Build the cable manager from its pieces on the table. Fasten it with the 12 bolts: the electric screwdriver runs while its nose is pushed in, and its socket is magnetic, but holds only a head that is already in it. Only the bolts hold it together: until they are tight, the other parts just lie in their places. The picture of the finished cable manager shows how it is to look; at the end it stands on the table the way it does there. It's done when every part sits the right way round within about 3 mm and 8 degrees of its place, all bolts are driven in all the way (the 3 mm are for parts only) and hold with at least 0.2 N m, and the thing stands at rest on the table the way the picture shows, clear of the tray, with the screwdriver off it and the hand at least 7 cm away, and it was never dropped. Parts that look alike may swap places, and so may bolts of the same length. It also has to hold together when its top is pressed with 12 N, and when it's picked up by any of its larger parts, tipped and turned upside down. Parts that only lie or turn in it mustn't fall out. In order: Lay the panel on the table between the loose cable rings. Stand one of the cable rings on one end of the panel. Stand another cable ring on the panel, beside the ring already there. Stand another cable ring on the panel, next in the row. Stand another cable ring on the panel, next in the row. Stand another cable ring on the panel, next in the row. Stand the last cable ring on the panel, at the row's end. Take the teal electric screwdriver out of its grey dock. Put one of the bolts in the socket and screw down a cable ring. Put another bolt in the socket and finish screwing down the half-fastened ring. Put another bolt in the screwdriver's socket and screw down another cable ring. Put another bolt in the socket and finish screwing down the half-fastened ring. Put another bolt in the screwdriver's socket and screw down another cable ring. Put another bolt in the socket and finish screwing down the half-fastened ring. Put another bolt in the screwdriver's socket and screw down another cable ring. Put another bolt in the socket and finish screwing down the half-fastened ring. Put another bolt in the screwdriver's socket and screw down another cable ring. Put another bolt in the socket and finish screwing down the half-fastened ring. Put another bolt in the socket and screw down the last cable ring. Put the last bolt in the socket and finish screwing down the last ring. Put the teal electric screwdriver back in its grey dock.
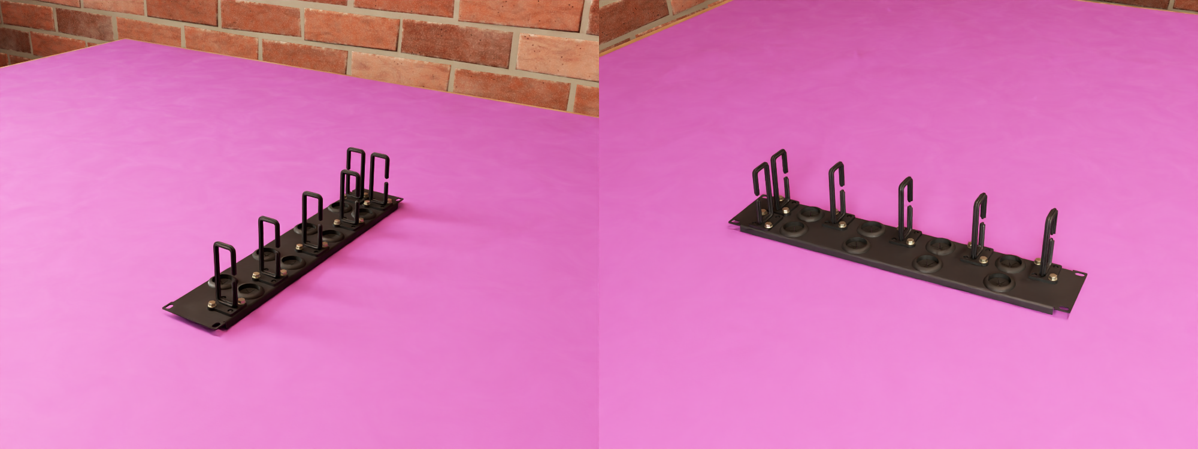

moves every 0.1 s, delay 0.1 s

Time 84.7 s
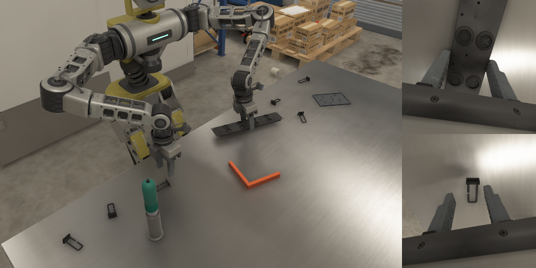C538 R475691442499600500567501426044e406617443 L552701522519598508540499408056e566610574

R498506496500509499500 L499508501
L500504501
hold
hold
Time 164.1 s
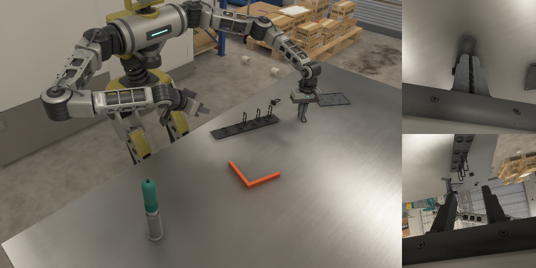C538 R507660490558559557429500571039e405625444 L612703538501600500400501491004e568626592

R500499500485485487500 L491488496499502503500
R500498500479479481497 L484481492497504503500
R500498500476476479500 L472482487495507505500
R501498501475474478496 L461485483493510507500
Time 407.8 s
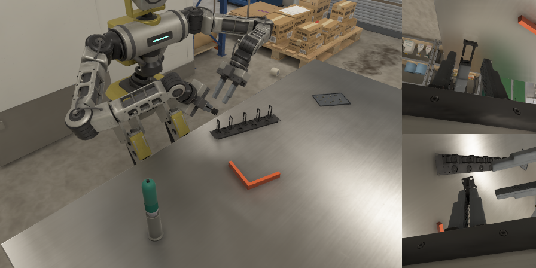C538 R512662493551571548555430545004e417643446 L521659501453576455570500428039e570628594

R502504503511525521500 L534503532510500489500
R505506504512530523500 L539504536511500488500
R506507505512533524500 L540506537512500488500
R506507505512534524500 L540507536512500488500
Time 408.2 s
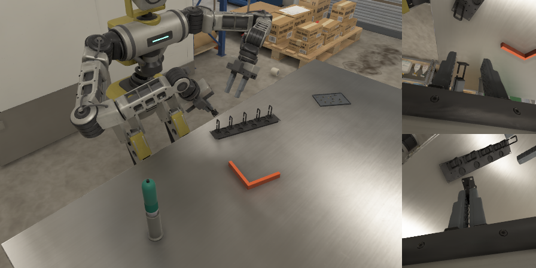C538 R513663494546578543583445512004e423640445 L535660514465587466570500428039e570623603

R506506505511535523500 L541506535512500487500
R506506506510536522500 L540505536513500487500
R506506506509536521500 L539504536513500488500
R507506505508537520500 L538503536512500488500
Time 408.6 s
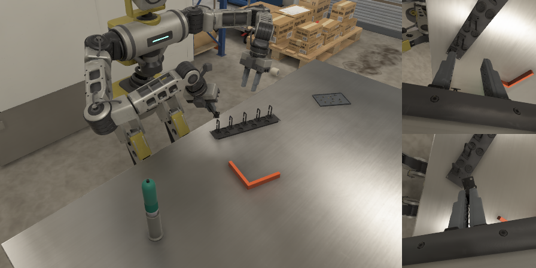C538 R515666496537586535588479458004e433638446 L553663530482597482570500428039e568620611

R507506505507538519500 L535502533511500489500
R506506506506539518500 L527501525508500492500
R505507506505539518500 L517500516505500494500
R505506506504540517500 L508500507
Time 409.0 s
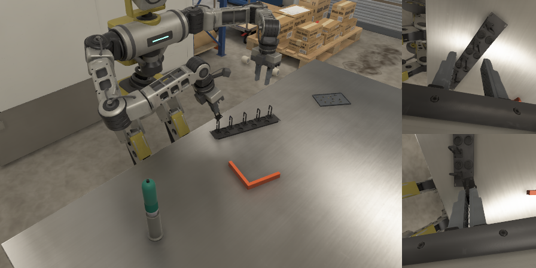C538 R518669498528593526553507415004e443636449 L567664544497600497570500428039e567619617

R505506506503540515500
R505506507502541514500
R506506508501541513500 L499500500
R507506507500541513500
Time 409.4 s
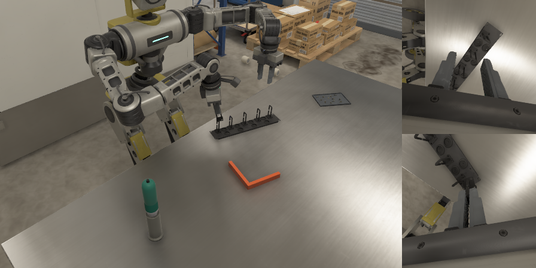C538 R520671501519597518500518402004e452635453 L569664546500600499570500428039e566619617

R507507507499541512500
R506506506497542510500
R506506505496540509500
R505508504496535507500
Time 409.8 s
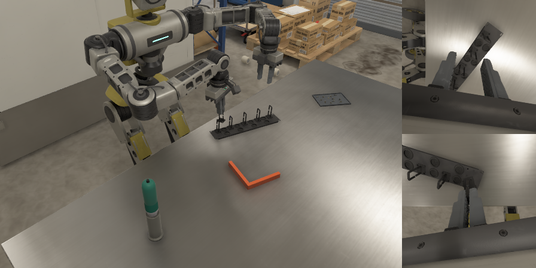C538 R523674504507600506433510426004e462634460 L569664546500600499570500428039e566619617

R503512503497528505500
R501518501499516503500
R499522500500506501500
R499525500500502500500
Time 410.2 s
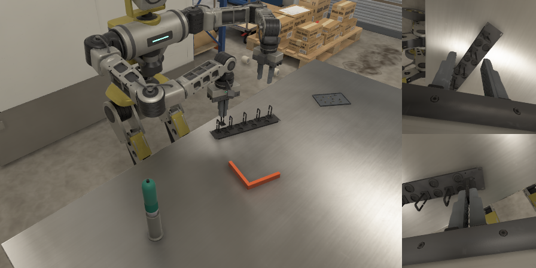C538 R525680505500600501409500459004e466636464 L569664546500600499570500428039e566619617

R499524500
R500518500
R500511500
hold
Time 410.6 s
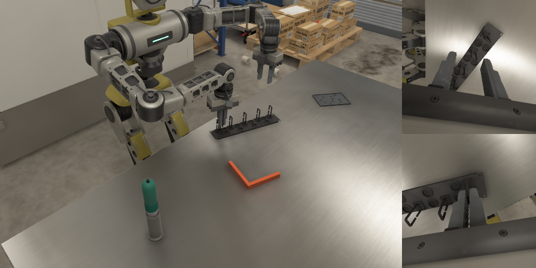C538 R525689505500600500408500460004e465640465 L569664546500600499570500428039e566619617

hold
hold
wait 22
R500501501
R500503502
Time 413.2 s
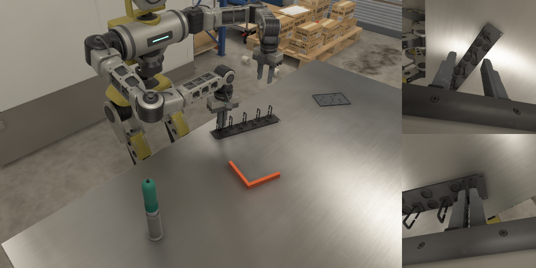C538 R525690505500600501408500460004e465641465 L569664546500600499570500428039e566619617

R499504503
R498504503
R499504502
R499504501
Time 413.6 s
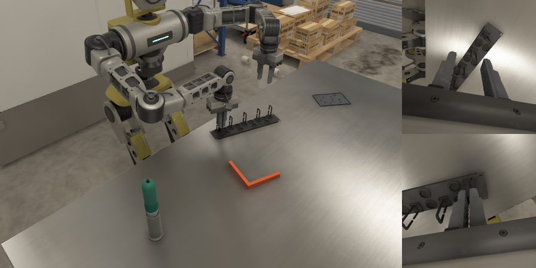C538 R524692507500600501408500460004e465642465 L569664546500600499570500428039e566619617

R500504500
R500503499
R500503499
hold
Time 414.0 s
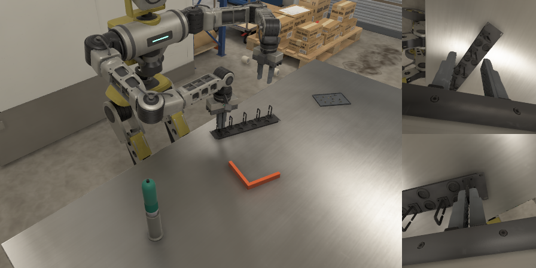C538 R524693507500600501408500460004e465642465 L569664546500600499570500428039e566619617

R499503500
hold
hold
hold
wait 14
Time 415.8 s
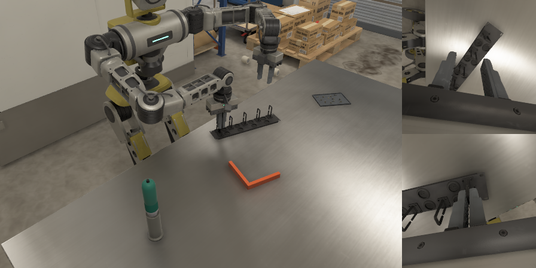C538 R524693507501600500408501460004e465643465 L569664546500600499570500428039e566619617

hold
hold
hold
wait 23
R499502500500500501514
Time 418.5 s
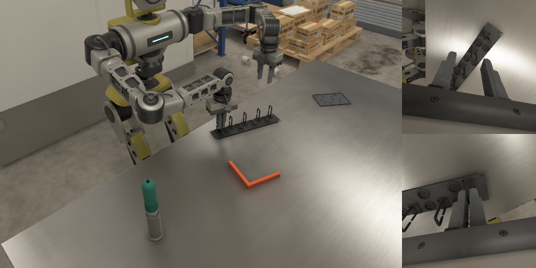C538 R524694507501600501408501460004e465643465 L569664546500600499570500428039e566619617

R499502500500500501508
R500501500
hold
R501499500500500500506
hold
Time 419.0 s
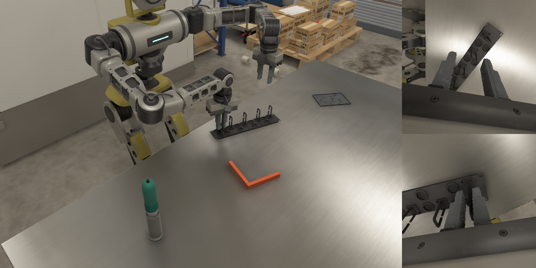C538 R524694507500600501408500460012e465643465 L569664546500600499570500428039e566619617

hold
hold
R500499500
R500496500
R500491499
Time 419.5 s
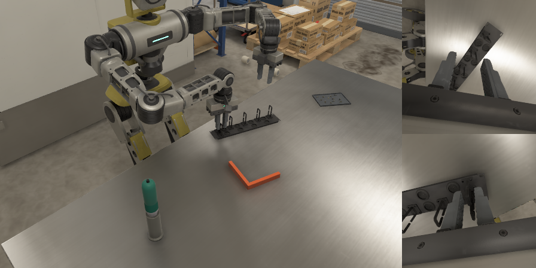C538 R524694507500600501408500460018e465643465 L569664546500600499570500428039e566619617

R499483496
R497476491500500500504
R492473481
R487473471500500500504
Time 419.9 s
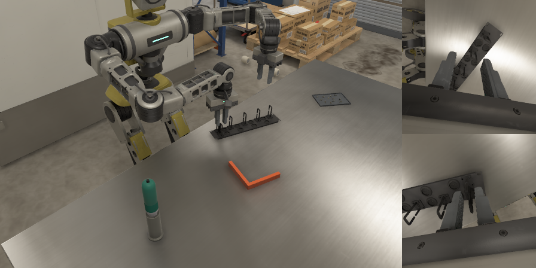C538 R524687505500600501408500460022e464639464 L569664546500600499570500428039e566619617

R485473465
R483473462500500500504e476475476
R481475460 Le500496499
R480478459500500501505
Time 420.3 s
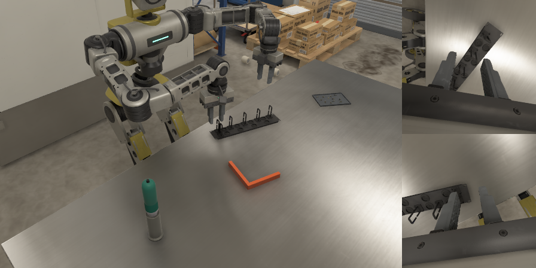C538 R517675490501600501408501460030e455631454 L569664546500600499570500428039e566620617

R480482460
R481485460500500501504e471484485
R480482459 Le500500499
R479481458499500500504
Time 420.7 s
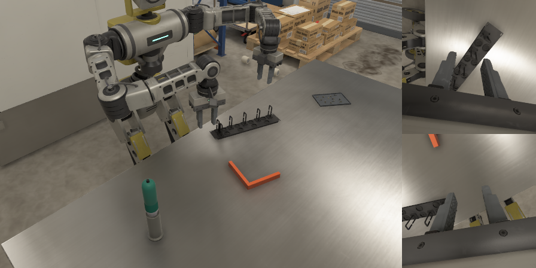C538 R508666473500600501408500460039e442623446 L569664546500600499570500428039e566619617

R480482458
R482485457500500500504
R483483457
R482483457500500500505
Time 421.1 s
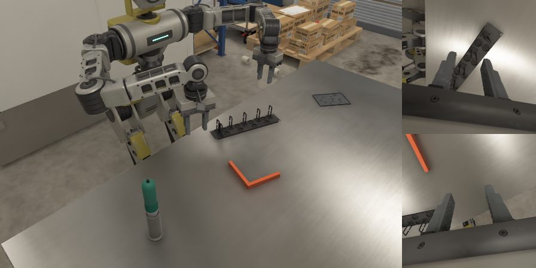C538 R500658454500600500408500460047e430618443 L569664546500600499570500428039e566618618

R481483457
R480483457499500501504
R480486458e485485500
R480487458500500500504
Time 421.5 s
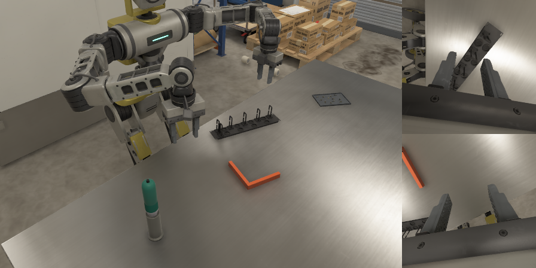C538 R491651435500600501408500460056e422615442 L569664546500600499570500428039e566618618

R479487457
R479489456499499500504
R479493455
R479496456499500500504
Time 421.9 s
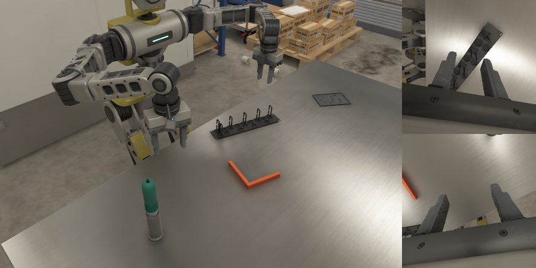C538 R482645416500600501409500459064e418610442 L569664546500600499570500428039e566619618

R481499460
R484500464
R488501473
R492500482
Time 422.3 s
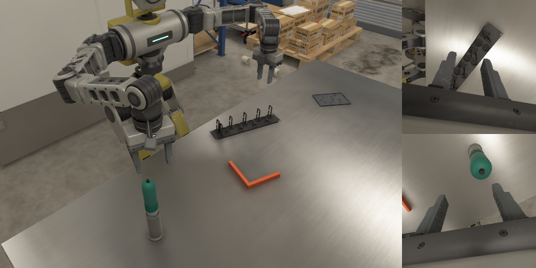C538 R474644398500600501409501459068e420609442 L569664546500600499570500428039e566619618

R496500491
R500500498500500500505
hold
R501500500500500501497
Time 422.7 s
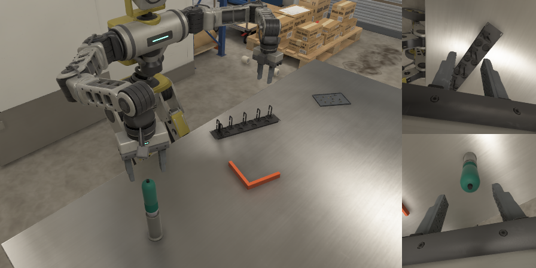C538 R471644394500600500409501459073e422608442 L569664546500600499570500428039e566619618

hold
R500500500
hold
hold
hold
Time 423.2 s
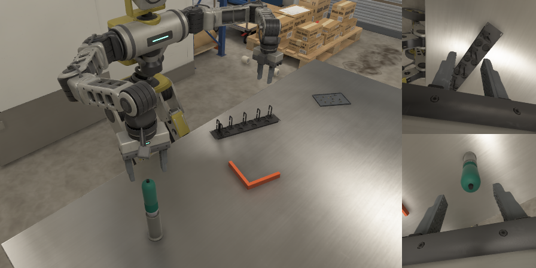C538 R472644394500600500409500459070e422608442 L569664546500600499570500428039e566619617

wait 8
R500501500500500500492
R500505498
R499510496500500500494
R500513496
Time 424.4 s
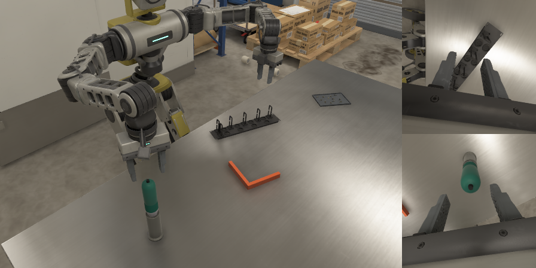C538 R472645393500600500409500459062e422608442 L569664546500600499570500428039e566619617

R500514498
R499514500
R499514500
R499513500
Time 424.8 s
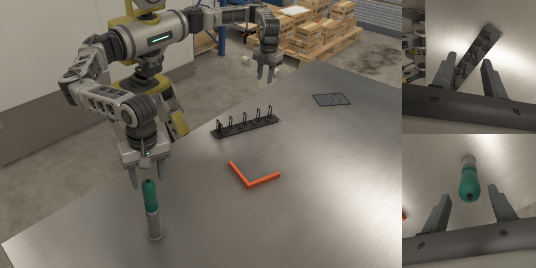C538 R471651392499600500409500459056e422611442 L569664546500600499570500428039e566619618

R500513500
R500513500
R500513501
R499513500
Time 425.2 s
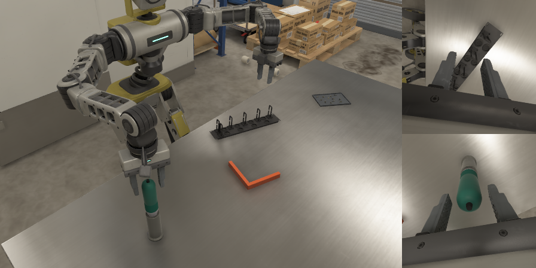C538 R471657392500600500409500459056e420614442 L569664546500600499570500428039e566619618

R499512499
R499512500
R500511500
R500508500
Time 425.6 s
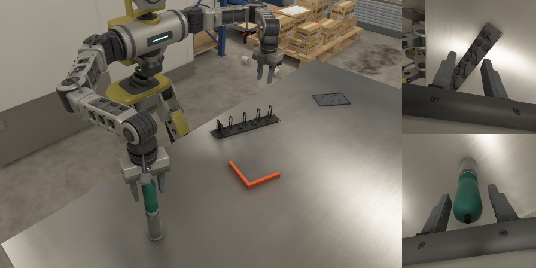C538 R471663392499600500409500459056e419616442 L569664546500600499570500428039e566619618

R500506500
hold
hold
R500499500500500499460
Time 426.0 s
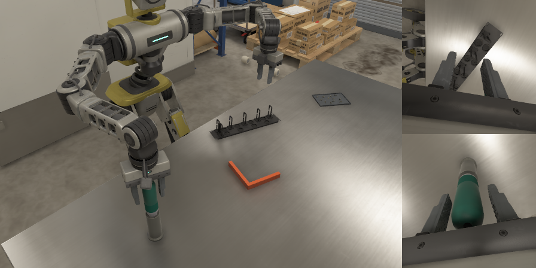C538 R471665392500600500409500459056e419618442 L569664546500600499570500428039e566619618

R500499500500500499460
R500500500500500500460
R499501499499500501490
R499501499500500500490
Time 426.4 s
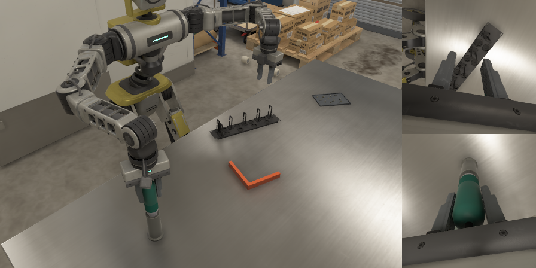C538 R471665392500600500409501459036e419618442 L569664546500600499570500428039e566619618

R499501499500500500490
hold
hold
hold
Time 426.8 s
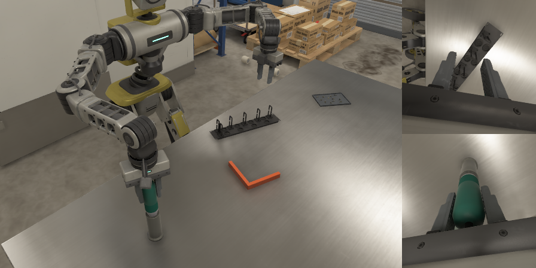C538 R471665392501600501409501459036e419618442 L569664546500600499570500428039e566619618

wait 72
R499496500
R499489500
R499475500
R500463502
R501457502
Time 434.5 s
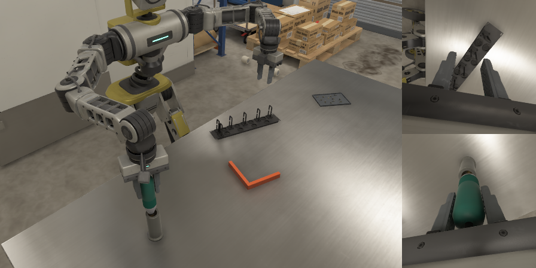C538 R470661392500600500409500459036e419616442 L569664546500600499570500428039e566619617

R501457501
R503460504
R504464509
R505474520
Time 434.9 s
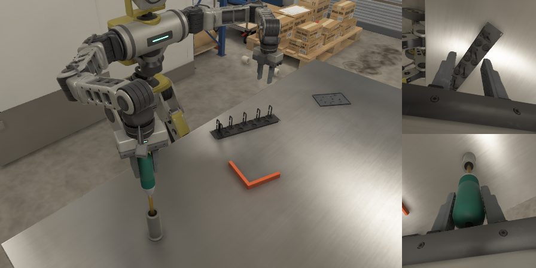C538 R471641394500600500409500459036e422608442 L569664546500600499570500428039e566619617

R506486533e482495500
R506495541e476495501
R506498546e476493502 Le500497499
R506499549
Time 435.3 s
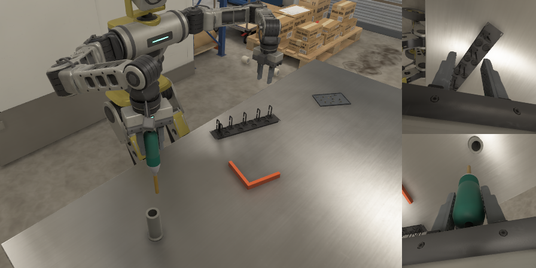C538 R474636408500600500409500459036e416604443 L569664546500600500570500428039e566619617

R505499551e485496502 L500500500500500500500
R505499551
R506498550
R506499549
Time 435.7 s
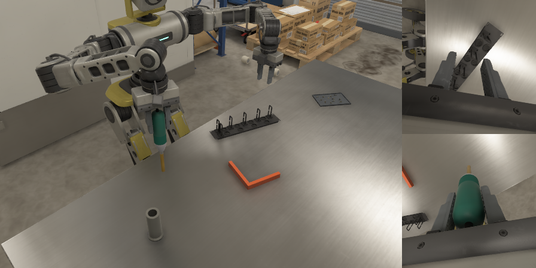C538 R476636430500600500409500459036e409603444 L569664546500600500570500428039e566619617

R506500549
R507499548
R507499547
R506499539
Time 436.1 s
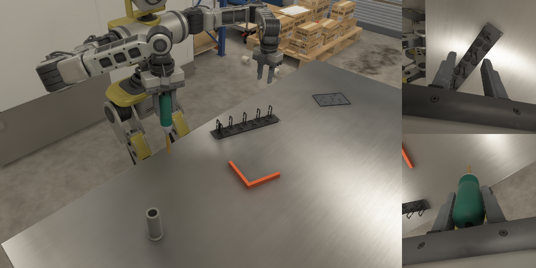C538 R479636451500600500409500459036e409602444 L569664546500600500570500428039e566619617

R505499527
R503499514
hold
hold
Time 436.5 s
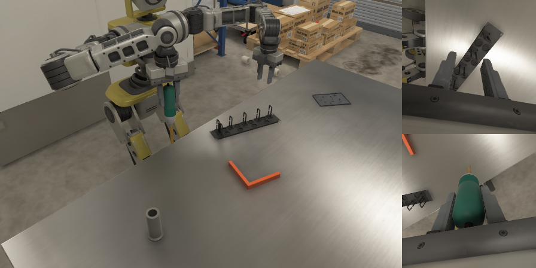C538 R480635461500600500409500459036e413600444 L569664546500600500570500428039e566619617

hold
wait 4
B500500498
R498499500500501500500 L500500498500501500500 B500500493
R495499499500502500500 L499500494500502500500 B500500486
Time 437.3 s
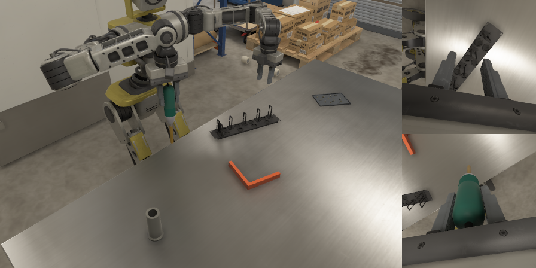C538 R480636460500600500409500459036e413600444 L569664545500600500569500428039e566619617

R491499497500502500500 L498500490500502500500 B500500479
R489499497500503500500 L498500488500503500500 B499500472
R489498498500503500500 L497499487500503500500 B499500466
R489498498500503500500 L496499488500503500500 B499500459
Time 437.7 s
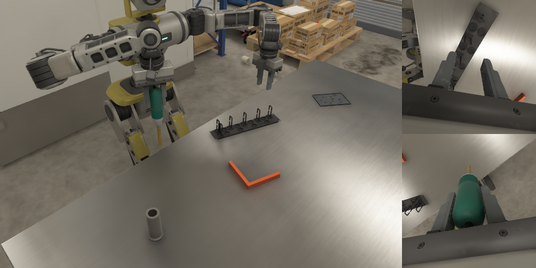C538 R468636458500600500405500470036e402601447 L566664532499600500561500420039e570619606

R489499498500503500500 L496500488500503500500 B500500453
R489499499500503500500 L496500488500503500500 B499500448
R490498499500503500500 L496500489500502500500 B499500443
R491498500 L495500491500502499500 B499500437
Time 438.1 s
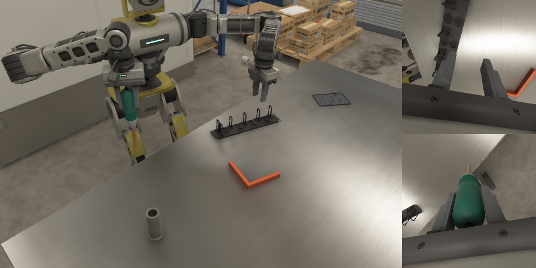C538 R447636456500600500401500489036e381602456 L558664510499600500544501410039e575619583

R491499500500502500500 L495500491500502499500 B499500433
R491499501500502500500 L495500492500503500500 B499500429
R493499502500502500500e493498505 L496500494 B499500426
R494499502500502500500 L495500495499502500500 B499500423
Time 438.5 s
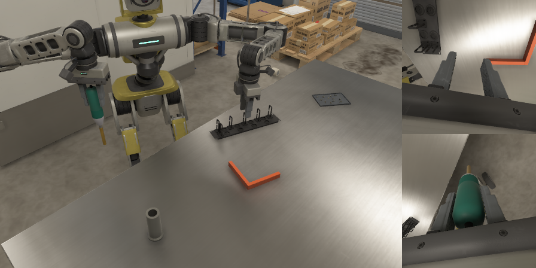C538 R421636459500600500401500513036e357603474 L541664485500600501521501402039e575619552

R495499502 L496500495 B499500420
R495498502500501501500 L496499496500501500500 B499500418
R496498502500501501500 L497499497500501500500 B499500417
R498499501500501500500 L498500499 B498500417
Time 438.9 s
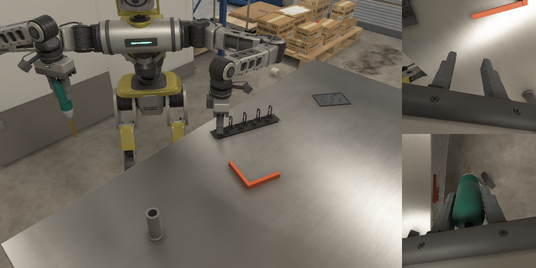C538 R394636470500600500408499539036e336603500 L516664463500600500495500400039e567619520

R499499501 L498500500 B498500417
B499500417
R501499500 L501500500 B499501418
R502499499 L502500500 B499501421
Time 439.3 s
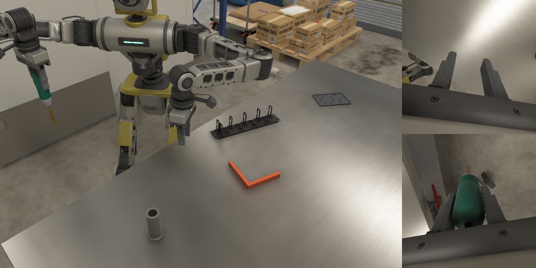C538 R371636488500600500421500561036e323603532 L488664449500600500469500405039e550619491

R502498499 L503500501 B499500423
R502498498500499500500 L503500502500499500500 B499500425
R502499497 L504500501 B499500429
R503499496500498500500 L506500501500499500500 B499500433
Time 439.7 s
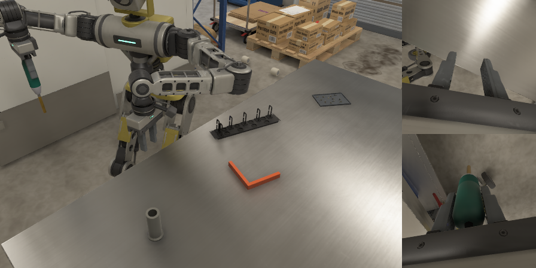C538 R357636505500600500435500576036e319603562 L464664444500600500451500413039e531619469

R503499495 L507500501500498500500 B499500437
R503499494500498500500 L508500501 B499500442
R504499493500498500500 L509500500500498500500e509496504 B499500447
R504498492500498500500 L510500499500498501500 B499500453
